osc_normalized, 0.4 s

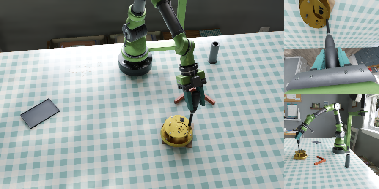R 459 185 978, 55 16 -82, -29 96 -1, 39. Camera 1229 -98 1974, -64 7 -76, 11 99 0

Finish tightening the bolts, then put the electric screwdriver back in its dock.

[0.000, 0.000, -0.002, 0.000, 0.000, 0.000, 0.38]
